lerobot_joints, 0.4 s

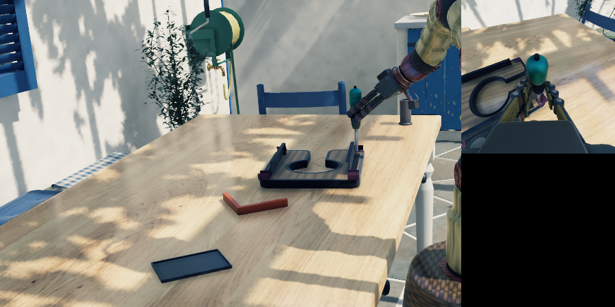R joints 73 0 60 58 62 45 -93, 405 -653 144, 73 -28 -62, -35 -94 1, 30. Torso joints 3. Base. Camera 21 1320 591, 36 -89 -26, -93 -36 -8
{"j1.pos": 73.4, "j2.pos": -0.2, "j3.pos": 59.7, "j4.pos": 58.2, "j5.pos": 62.0, "j6.pos": 44.5, "j7.pos": -93.2, "grip.pos": 23, "t1.pos": 2.5, "forward.pos": 0.0, "left.pos": 0.0, "turn_left.pos": 0.0}

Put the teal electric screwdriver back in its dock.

{"j1.pos": 72.1, "j2.pos": 0.2, "j3.pos": 57.8, "j4.pos": 58.8, "j5.pos": 57.8, "j6.pos": 43.2, "j7.pos": -89.8, "grip.pos": 0, "t1.pos": 2.4, "forward.pos": 0.0, "left.pos": 0.1, "turn_left.pos": 0.0}
